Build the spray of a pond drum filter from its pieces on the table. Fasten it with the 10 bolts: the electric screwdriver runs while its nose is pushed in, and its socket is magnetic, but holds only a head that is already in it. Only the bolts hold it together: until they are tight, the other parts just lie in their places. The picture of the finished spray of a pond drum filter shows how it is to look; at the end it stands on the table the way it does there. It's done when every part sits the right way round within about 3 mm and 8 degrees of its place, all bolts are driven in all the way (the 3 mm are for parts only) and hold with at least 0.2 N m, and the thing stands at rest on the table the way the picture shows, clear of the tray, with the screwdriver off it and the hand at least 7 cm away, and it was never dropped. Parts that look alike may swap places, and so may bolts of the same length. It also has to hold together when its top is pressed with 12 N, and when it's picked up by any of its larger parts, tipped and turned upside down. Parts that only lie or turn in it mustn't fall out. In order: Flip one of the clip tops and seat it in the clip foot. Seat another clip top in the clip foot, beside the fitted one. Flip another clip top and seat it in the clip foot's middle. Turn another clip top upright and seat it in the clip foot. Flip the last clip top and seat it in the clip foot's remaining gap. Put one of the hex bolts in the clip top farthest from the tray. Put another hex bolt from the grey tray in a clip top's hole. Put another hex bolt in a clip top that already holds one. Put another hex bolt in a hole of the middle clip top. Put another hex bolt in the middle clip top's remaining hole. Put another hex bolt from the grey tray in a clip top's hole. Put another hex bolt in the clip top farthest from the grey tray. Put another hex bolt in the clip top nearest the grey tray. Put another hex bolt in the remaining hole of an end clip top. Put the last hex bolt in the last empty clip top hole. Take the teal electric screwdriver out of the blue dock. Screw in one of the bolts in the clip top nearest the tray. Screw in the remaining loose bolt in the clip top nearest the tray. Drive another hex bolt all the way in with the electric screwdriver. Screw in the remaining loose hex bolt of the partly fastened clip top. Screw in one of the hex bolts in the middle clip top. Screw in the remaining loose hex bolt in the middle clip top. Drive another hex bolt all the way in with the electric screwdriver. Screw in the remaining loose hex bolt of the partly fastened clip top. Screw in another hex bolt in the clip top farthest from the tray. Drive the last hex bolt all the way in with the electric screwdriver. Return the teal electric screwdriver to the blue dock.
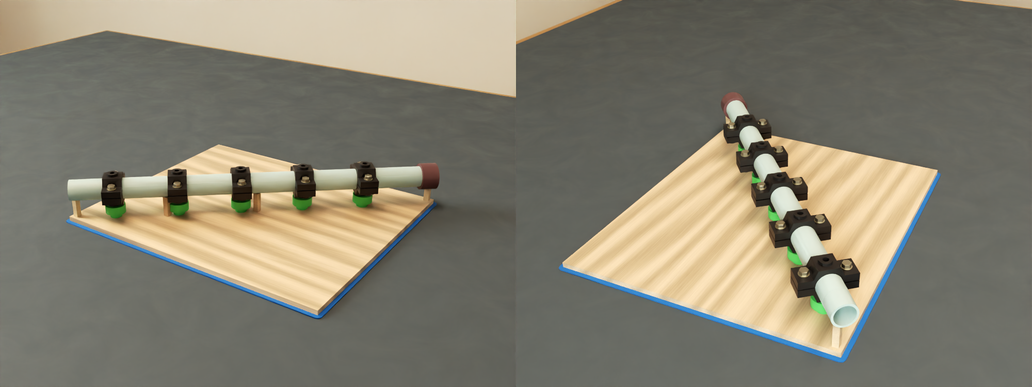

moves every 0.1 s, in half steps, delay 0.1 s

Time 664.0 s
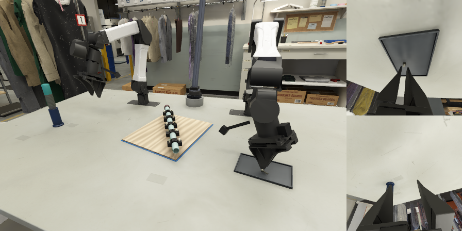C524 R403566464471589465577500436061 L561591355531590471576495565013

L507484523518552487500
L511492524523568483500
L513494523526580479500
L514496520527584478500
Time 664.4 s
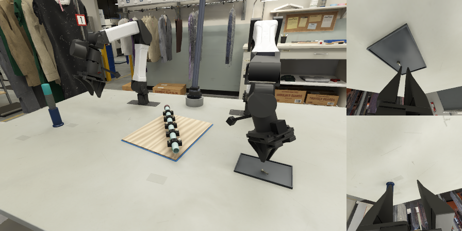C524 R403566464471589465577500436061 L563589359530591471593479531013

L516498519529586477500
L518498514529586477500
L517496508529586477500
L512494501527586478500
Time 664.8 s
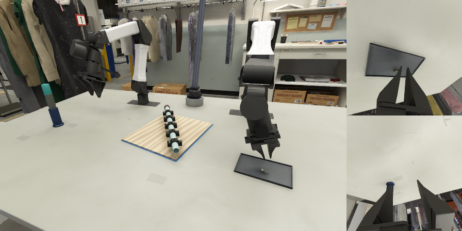C524 R403566464471589465577500436061 L566589362528592473591466476013

L508494498526588481500
L506496495528588480500
L505498491528588480500
L499498487526588481500
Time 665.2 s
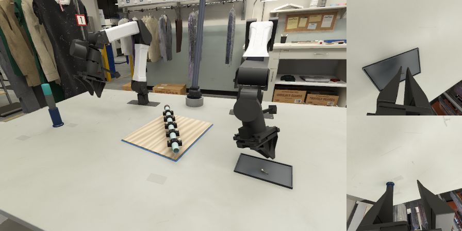C524 R403566464471589465577500436061 L569588361526593476548466419013

L493502490526588481500
L487504486525588484500
L482504486525588484500
L480502485524582484500
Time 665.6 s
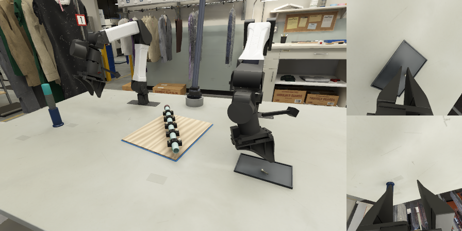C524 R403566464471589465577500436061 L568589359524595478488481403013

L477502489520574486500
L478504491517564490500
L480506496514552491500
L485504496510540493500
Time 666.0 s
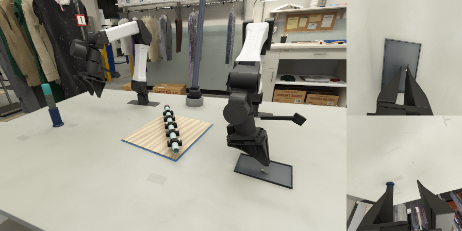C524 R403566464471589465577500436061 L564590357523595480443497418013

L487502500508530494500
L489502501505522497500
L492502502504514498500
L496502502504510498500
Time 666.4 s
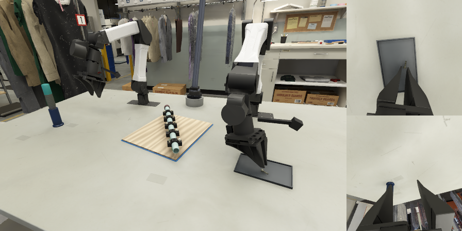C524 R403566464471589465577500436061 L562591356523596481428503431013

hold
hold
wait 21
L496508502500496500500
L496516502499490498500
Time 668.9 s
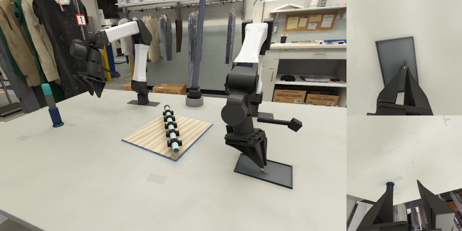C524 R403566464471589465577500436061 L562591356523596481426504432013

L497520499501490497500
L499520498500494500500
L499516498
L496512500500500500500
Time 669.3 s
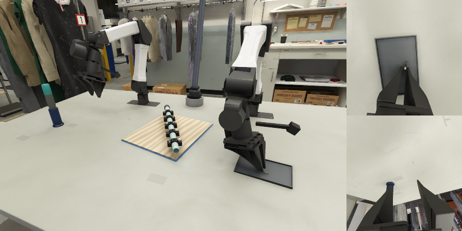C524 R403566464471589465577500436061 L562594356524595483430505428013

L498510501
hold
L500508500502500499487
hold
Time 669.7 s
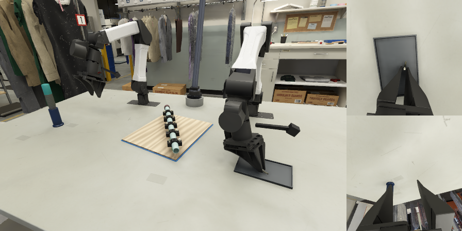C524 R403566464471589465577500436061 L561595356524595482430504428013

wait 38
L501506502
L501496502500500500500
L496486502
L500478500
L499472498
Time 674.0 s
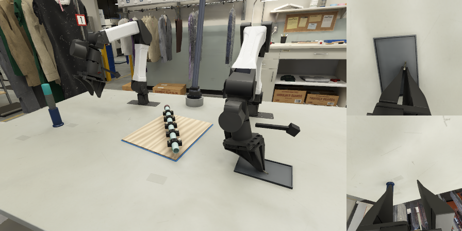C524 R403566464471589465577500436061 L561595356524595482430505429008

L485468496494496507500
L476468496490492516500
L460472503485486525500
L447474509482478533500
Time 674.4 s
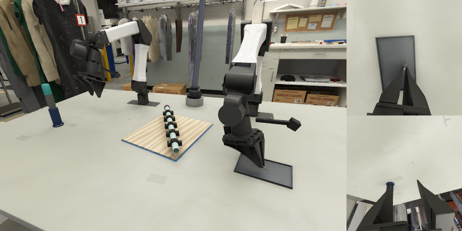C524 R403566464471589465577500436061 L559590356521596481432501427008

L434476515483472543500
L423474520482470551500
L417468526484470556500
L414464529488472559500
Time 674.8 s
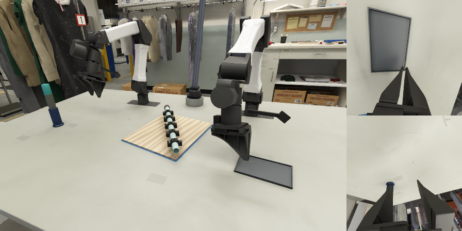C524 R403566464471589465577500436061 L547586358499596471449475418008

L412462533493474561500
L410462538499476560500
L409468545507478561500
L407476552513480560500
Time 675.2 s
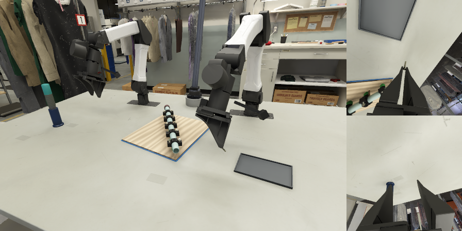C524 R403566464471589465577500436061 L530579364467587463480455413008

L409484560520484557500
L411490568527486553500
L414490576534490553500
L419488582536494549500
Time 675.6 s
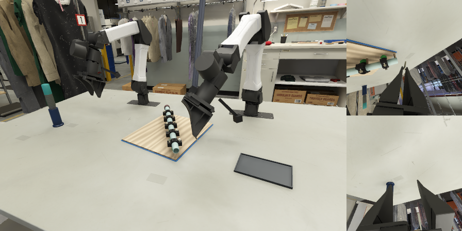C524 R403566464471589465577500436061 L511576376440573468508465407008

L429486580536496543500
L441488576532498536500
L454500566528500527500
L464512555522502518500
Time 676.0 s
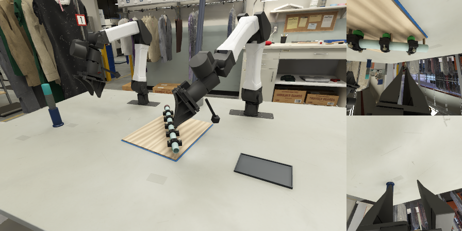C524 R403566464471589465577500436061 L497575391421558481518493402008

L476518538514502511500
L486524522507500506500
L494526511
L497522508
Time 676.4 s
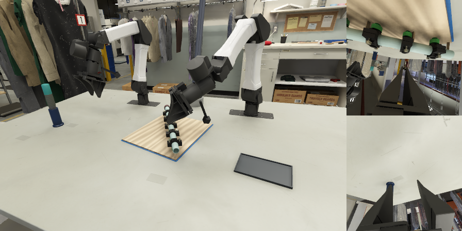C524 R403566464471589465577500436061 L492576398416552487517504402008

L498516505
hold
L499508503
hold
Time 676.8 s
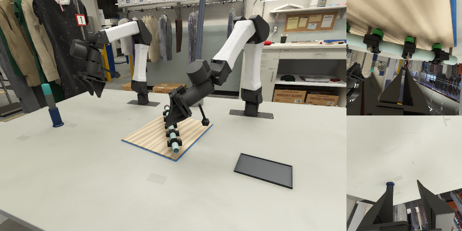C524 R403566464471589465577500436061 L491579399415552488517505402008

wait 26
L501508502
L501510502
L500514504
L500514504
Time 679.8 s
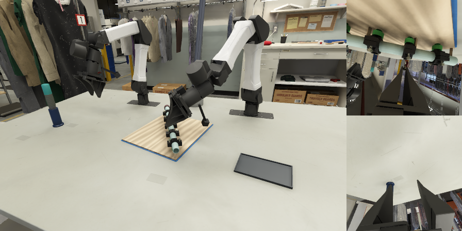C524 R403566464471589465577500436061 L491580400415552488517505402008

L500514504
L502512504
L501512502
L501512502
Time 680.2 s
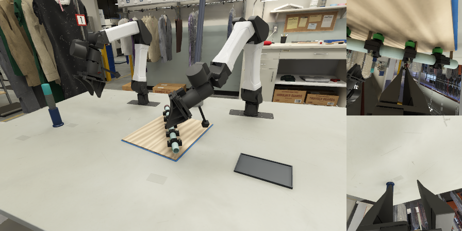C524 R403566464471589465577500436061 L491582400415552488517505402008

L499512503
L501510502
L499510503
L501510502
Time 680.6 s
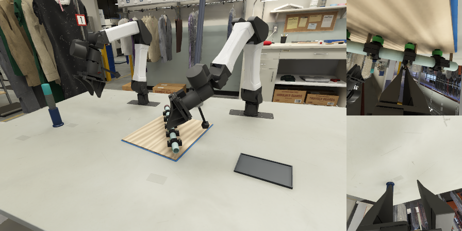C524 R403566464471589465577500436061 L491583400415552488517505402008

L499510503
L501512502
hold
hold
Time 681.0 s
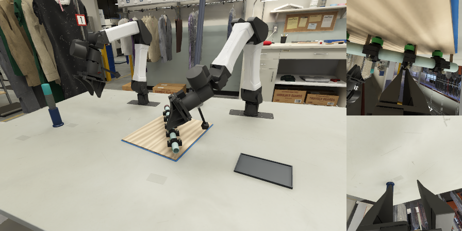C524 R403566464471589465577500436061 L491584400415552488517505402008

hold
hold
hold
hold
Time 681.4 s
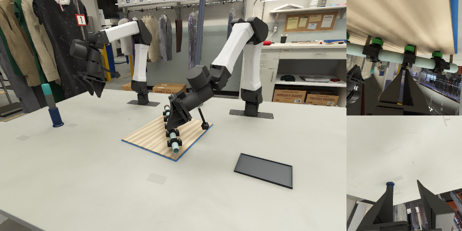C524 R403566464471589465577500436061 L491584400415552488517505402008

hold
hold
hold
hold
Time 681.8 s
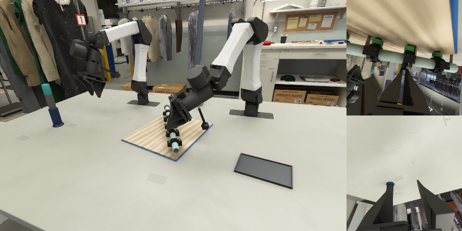C524 R403566464471589465577500436061 L491584400415552488517505402008

hold
hold
hold
hold
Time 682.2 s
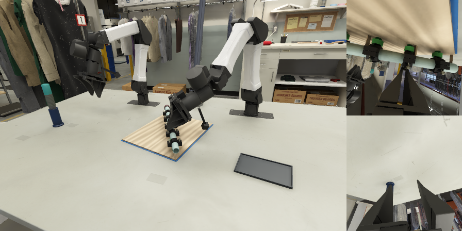C524 R403566464471589465577500436061 L491584400415552488517505402008

hold
hold
hold
hold
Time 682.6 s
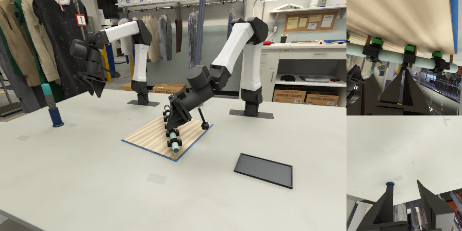C524 R403566464471589465577500436061 L491584400415552488517505402008

hold
hold
hold
hold
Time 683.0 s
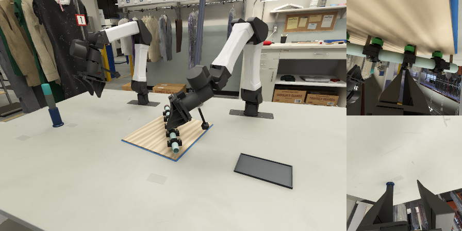C524 R403566464471589465577500436061 L491584400415552488517505402008

hold
hold
hold
hold
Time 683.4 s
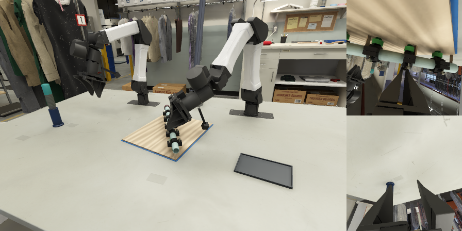C524 R403566464471589465577500436061 L491584400415552488517505402008

hold
hold
hold
hold
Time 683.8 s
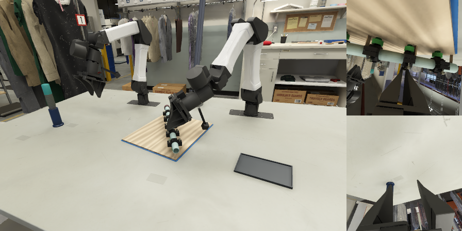C524 R403566464471589465577500436061 L491584400415552488517505402008

hold
L501506497
L500504496
hold
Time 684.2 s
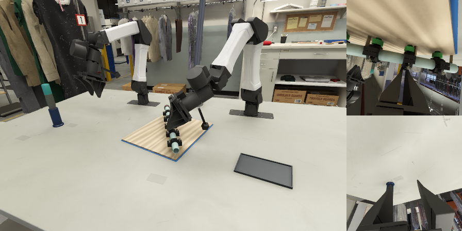C524 R403566464471589465577500436061 L491584400415552487518505402008

L499500498500500500514
L499500498500500500504
hold
L499502498
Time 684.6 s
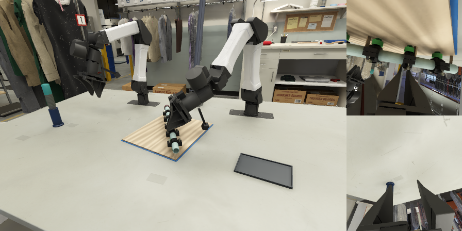C524 R403566464471589465577500436061 L491584400416552487518505402012

hold
hold
hold
hold
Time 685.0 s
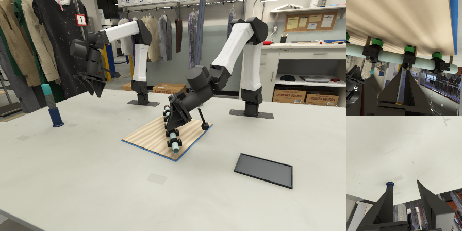C524 R403566464471589465577500436061 L491584400416552487518505402012

hold
hold
hold
hold
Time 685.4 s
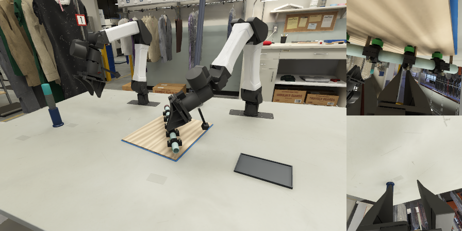C524 R403566464471589465577500436061 L491584400416552487518505402012

hold
hold
hold
hold
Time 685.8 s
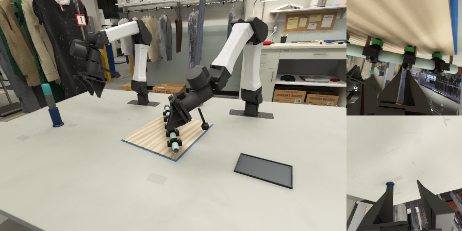C524 R403566464471589465577500436061 L491584400416552487518505402012

hold
hold
hold
hold
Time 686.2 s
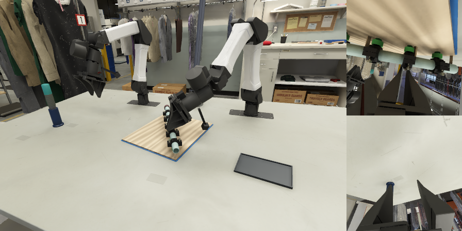C524 R403566464471589465577500436061 L491584400416552487518505402012

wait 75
R500498500 L499498498
R499492498 L499490498
R501486497 L499484498
R499482498 L499476498
R495482498500502500500 L503472492498498501500
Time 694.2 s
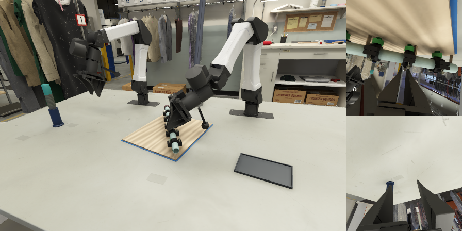C524 R403564464471589465577500436061 L491583400416553488518505402012

R481480493497504504500 L507468488498494501500
R465480486493508508500 L522470476501488497500
R443480482490514511500 L539476462504482494500
R424480478485518516500 L558482449507474490500
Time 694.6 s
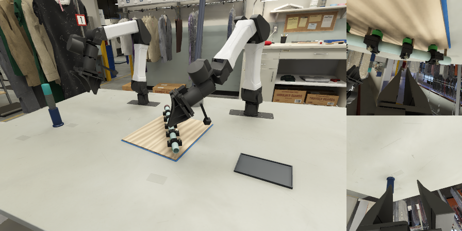C524 R398561462467587463575500433061 L494579397418554484523506403012

R404478474483520519500 L577488442507468488500
R395478479482522522495 L588488439509462487500
R397478482482522522500 L596486442509460487500
R406482489484520518500 L601486448511460486500
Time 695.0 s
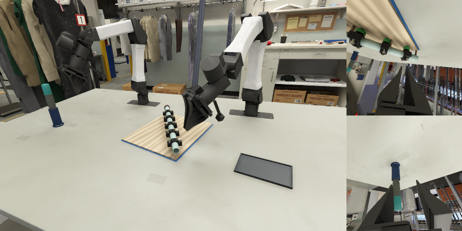C524 R380557457451577459565501424056 L510578386428563470545508411012

R419486492487516515500 L606486457511462486500
R435492493490512511500 L606486463512462488500
R451498494493510510500 L611486472512460488500
R464504495 L612484480512460488500
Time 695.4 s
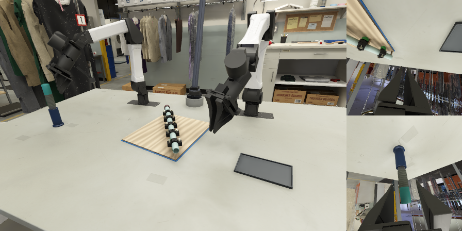C524 R367555455441569458558500419056 L528576378442571460564509424012

R480508494 L612484489513460485500
R489510494 L613484496514460487500
R492506497 L614484504514460487500
R492506502 L612482512514460487500
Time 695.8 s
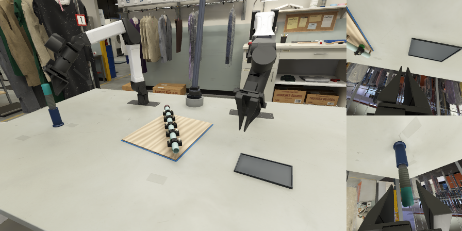C524 R363556454439567458557500418056 L554574376464581453585508449012

R494506501499500498500 L610482519514460487500
L608480527515460489500
L598480534513462490500
L582480534511466490500
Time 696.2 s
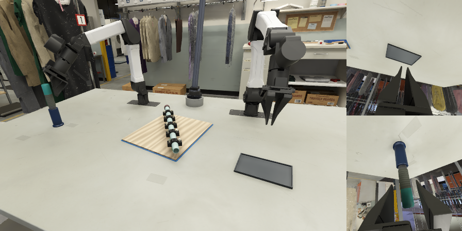C524 R363557454439567458557499418056 L575572381485588455597504474012

L566482533510472493500
L555486527508478494500
L540488523506484495500
L528490518505488496500
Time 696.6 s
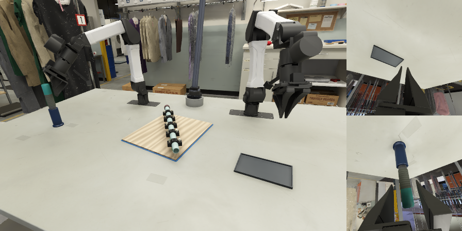C524 R363557454439567458557500418056 L588569387497591460600500492012

L519490511504490498500
L514492507
L511494504500496500500
L508496503499496498500
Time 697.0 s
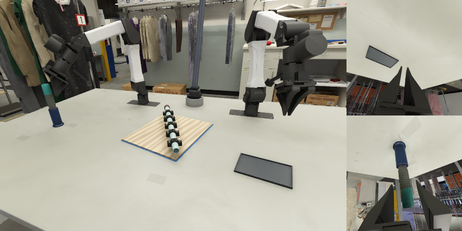C524 R363557454439567458557500418056 L591568389500593462600499497012

hold
hold
hold
L501498502
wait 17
R495502498
R484508485501500502500
R475516479499500503500
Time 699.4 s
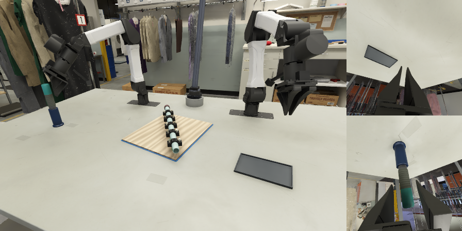C524 R363557453439567458557500418056 L591568389501592462600499498012

R478520482499500503500
R489520492
R496516495
R498516496
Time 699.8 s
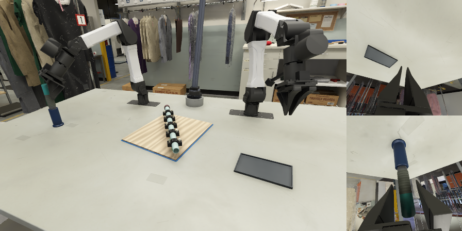C524 R359560451439567458557500418056 L591568389501592462600499498012

R495514494
R492514493
R491512491
R489508492
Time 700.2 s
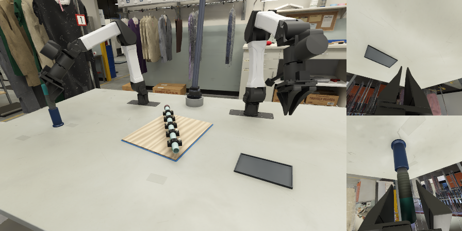C524 R358563450439567458557500418056 L591568389501592462600499498012

hold
hold
R497498495499500503478
hold
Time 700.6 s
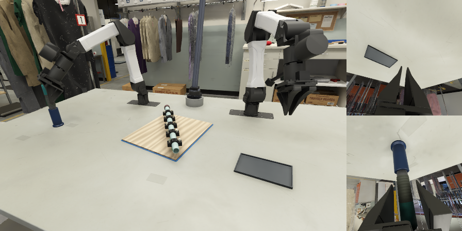C524 R357564449439567458557500418056 L591568389501592462600499498012

hold
hold
R499502498500500500466
hold
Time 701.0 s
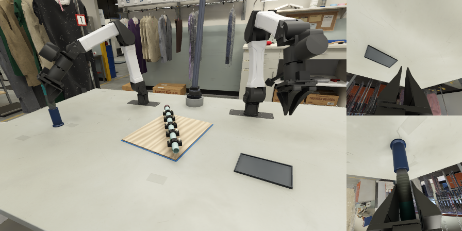C524 R357564449438566458557500418034 L591568389501592462600499498012

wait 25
R496482495497500504500
R489454492492500511500
R487438486491498513500
R487432486
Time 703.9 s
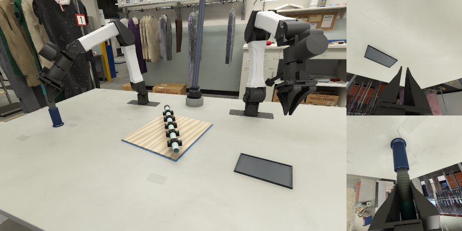C524 R356563449438566458556500417031 L591568389501592462600499498012

R483418483493500512500
R478402486
R478392486
R485396487
